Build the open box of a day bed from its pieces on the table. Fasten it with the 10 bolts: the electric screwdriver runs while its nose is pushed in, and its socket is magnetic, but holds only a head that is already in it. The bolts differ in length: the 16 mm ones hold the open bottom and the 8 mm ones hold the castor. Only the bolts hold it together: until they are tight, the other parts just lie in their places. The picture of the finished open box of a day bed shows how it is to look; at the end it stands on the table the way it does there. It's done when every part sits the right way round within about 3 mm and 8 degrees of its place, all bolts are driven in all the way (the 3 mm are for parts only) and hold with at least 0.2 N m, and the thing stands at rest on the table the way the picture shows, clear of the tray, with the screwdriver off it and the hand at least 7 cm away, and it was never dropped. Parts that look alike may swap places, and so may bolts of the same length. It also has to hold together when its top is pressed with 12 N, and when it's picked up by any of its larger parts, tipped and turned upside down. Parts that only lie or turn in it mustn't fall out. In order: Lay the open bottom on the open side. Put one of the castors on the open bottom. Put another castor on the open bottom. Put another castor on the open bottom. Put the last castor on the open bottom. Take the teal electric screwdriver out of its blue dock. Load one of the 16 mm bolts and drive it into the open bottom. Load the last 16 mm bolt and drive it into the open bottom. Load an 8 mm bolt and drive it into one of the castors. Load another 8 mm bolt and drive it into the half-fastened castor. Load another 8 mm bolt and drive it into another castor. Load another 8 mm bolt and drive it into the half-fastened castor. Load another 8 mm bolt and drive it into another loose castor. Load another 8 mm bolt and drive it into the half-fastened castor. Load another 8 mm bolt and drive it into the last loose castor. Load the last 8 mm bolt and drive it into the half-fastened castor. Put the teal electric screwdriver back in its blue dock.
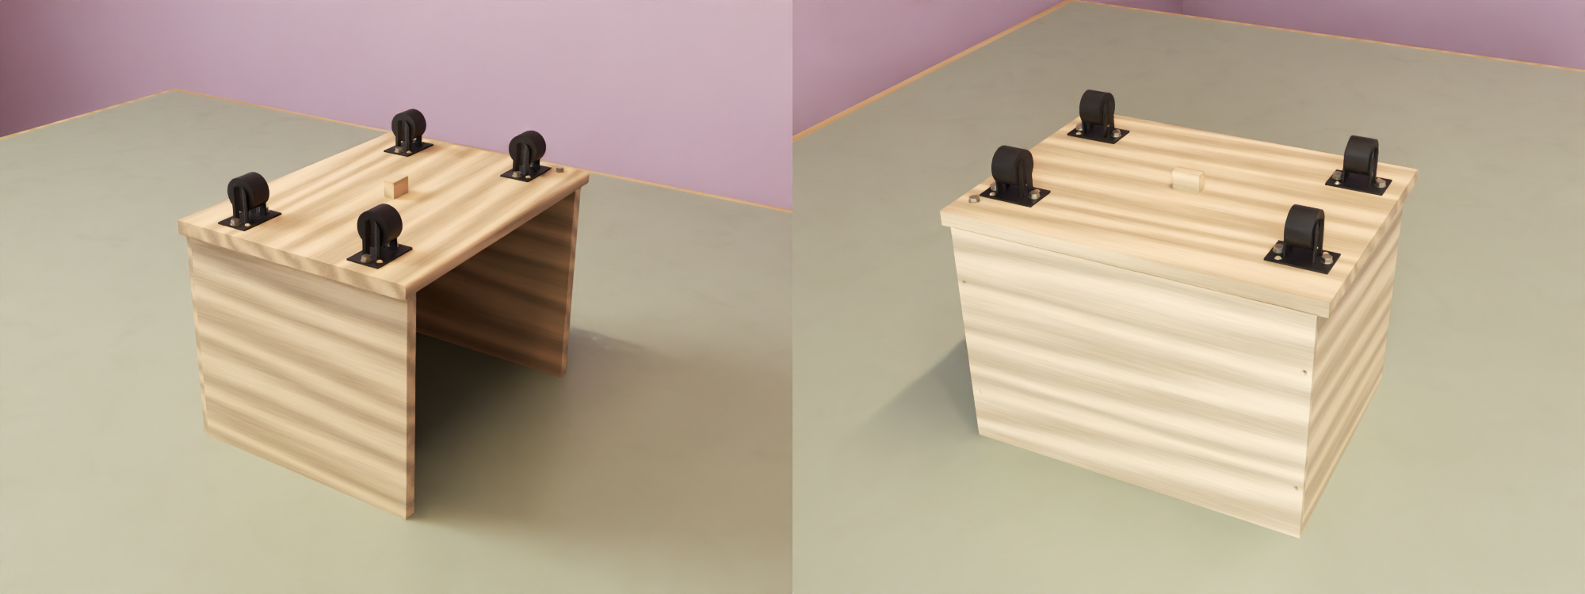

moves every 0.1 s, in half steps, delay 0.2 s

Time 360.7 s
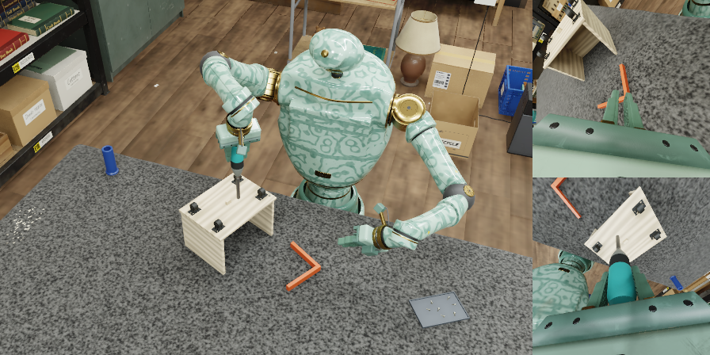C541 R480738543490597523409501459037e467698599 L567801515436566538573569503010e654777545

R407500507499468502500 L589528448431572497500
R419506506500472500500 L588528450436574493500
R435514505502480501500 L589528445438578490500
R459522502500488503500 L587530447445580488500
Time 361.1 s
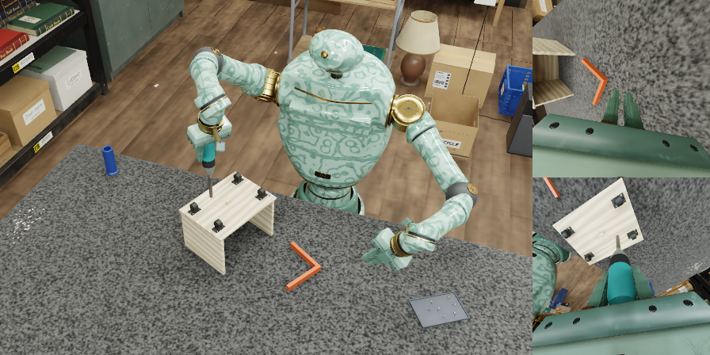C541 R461739544485597520420500440037e462698604 L586808505454584528557552437010e656776545

R477526501499494502500 L588530450450584484500
R492524501 L589530451454586482500e493514503
R497520500 L587528451461586479500
R500514500 L587530451465586477500
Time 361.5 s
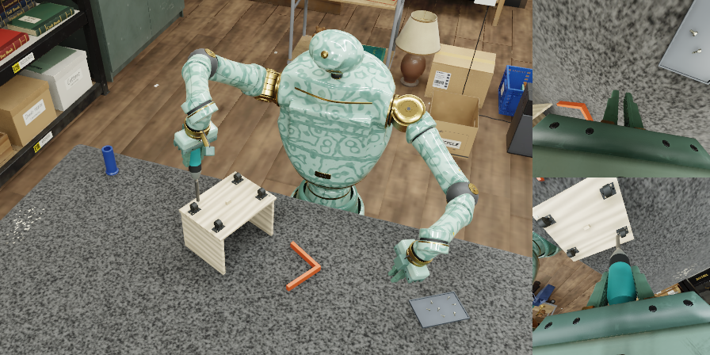C541 R454745544483597519424500435037e458701605 L604814493476596515510518402010e655777545

R502506501 L576530456472576477500
R502500501 L563536464478562479500
L543536474486544485500
L526536484491524491500
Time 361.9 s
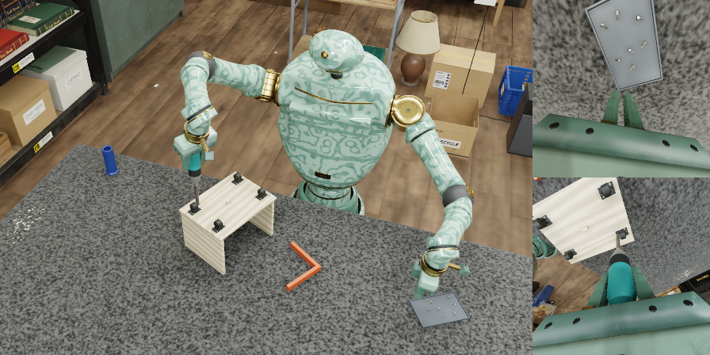C541 R454747544483597519424500435037e457702605 L621821484496600503458501409010e653781546

L512530494495510496500e490520507
L506522499
L500512500498500499500
L500504500
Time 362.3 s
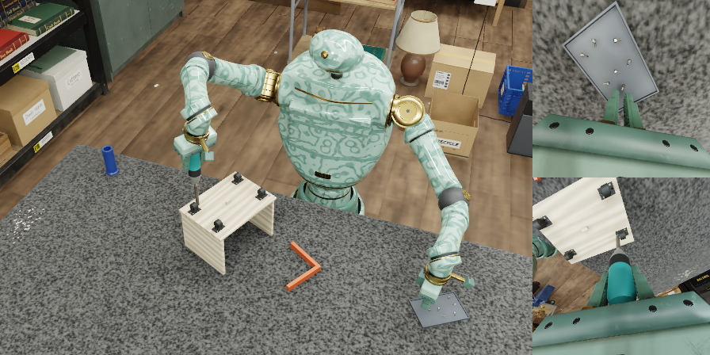C541 R454747544483597519424500435037e457702604 L624828482499600500448500415010e652784548

hold
L502498501
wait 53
R500500503 L500502500500502500500
R499502502 L500506500
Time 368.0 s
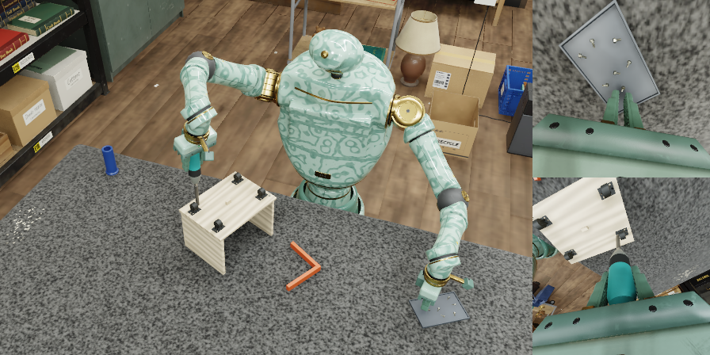C541 R454747544483597519424500435037e457702604 L625828482500600500448500415010e652785548

L502508501500504500500
R498500499 L502508501500504500500
R500500500 L502508501
L499506502500502500490
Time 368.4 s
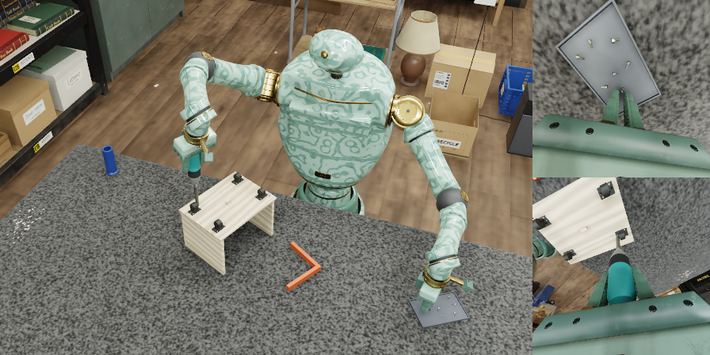C541 R454748543483597519424500435037e457703604 L625830482500600500446500416010e651785548

R503498502
hold
R502498504
R499498504
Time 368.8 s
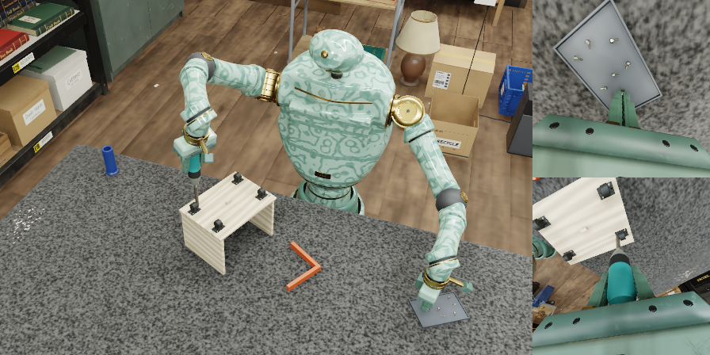C541 R454748543483597519424500435037e456703604 L625831482500600500445500416002e651785548

R496496502
R496496499
R500498497
R504498495
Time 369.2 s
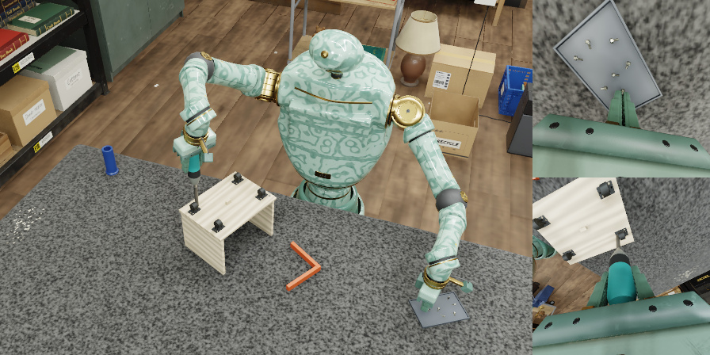C541 R453748544483597519424500435037e456703604 L625831482500600500445500416002e651785548

R506500499
hold
R500500503
hold
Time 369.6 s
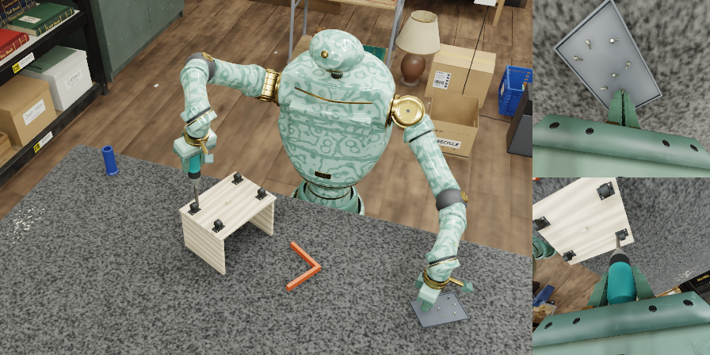C541 R454749543483597519424499435037e457703604 L625831482500600500445500416002e651785548

hold
hold
hold
hold
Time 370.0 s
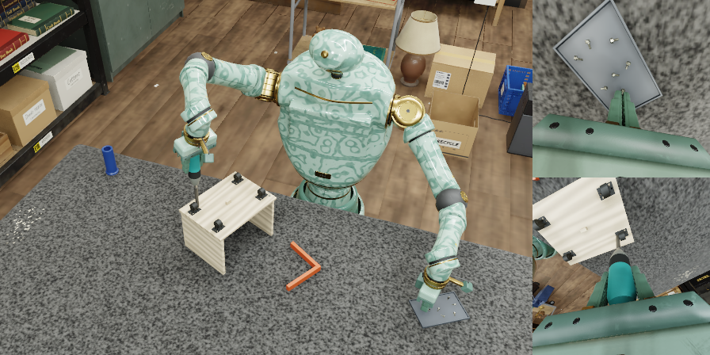C541 R454749543483597520424500435037e456703604 L625831482500600500445500416002e651785548

hold
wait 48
R500500503
R500504503
R500510500
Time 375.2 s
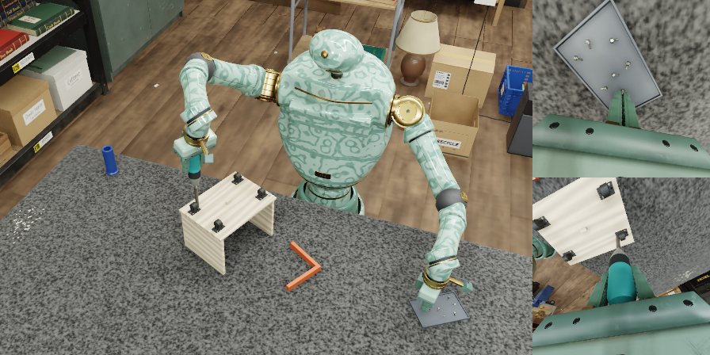C541 R454749543483597519424500435037e456703604 L625831482500600500445500416002e651785548

R500512500
R502512501
R500512503 L500500500
L502494501
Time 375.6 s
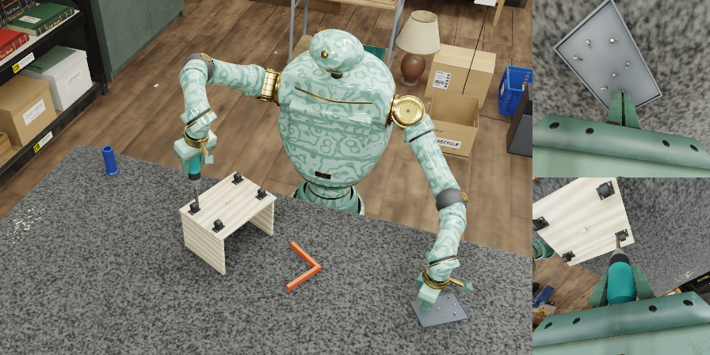C541 R454750544483597519424499435037e455704604 L625831482500600500445500416002e651785548

L499484502500498500500
R500510500 L490470507502490504500
L477462515505480506500
L456458527512458514500
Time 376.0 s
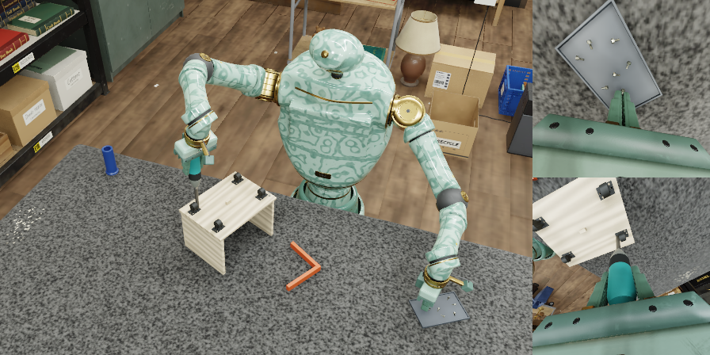C541 R454751544483597519424499435037e455704605 L624829482500600500446500416002e652784548

L434460537520438520500
L417462546528422523500
L408466552535412523500
L403466556544408522500
